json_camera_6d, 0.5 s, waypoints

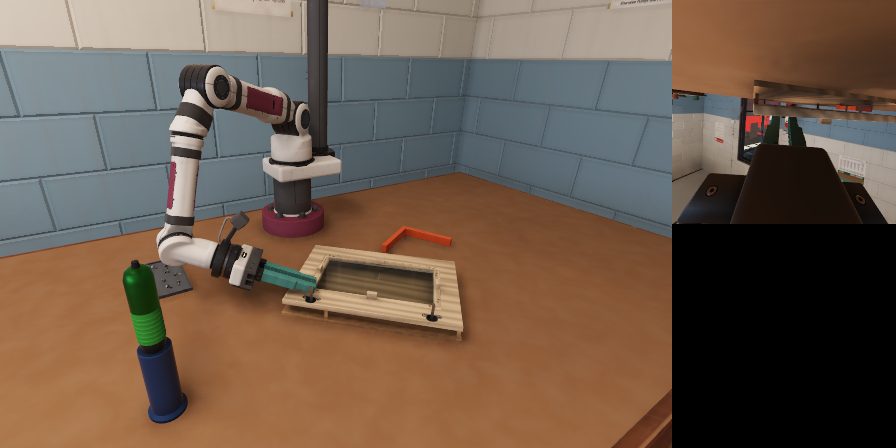R -49 111 688, 94 30 15, -2 -41 91, 11. Camera 426, 2 -91 -40
{"arm": {"position": [-0.049, 0.111, 0.688], "rotation": [-0.336, 0.863, 0.377, -0.020, -0.407, 0.913], "gripper": 0.011}}

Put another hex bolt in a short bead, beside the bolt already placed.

{"arm": {"position": [-0.051, 0.100, 0.682], "rotation": [-0.343, 0.865, 0.365, -0.029, -0.398, 0.917], "gripper": 0.011}}
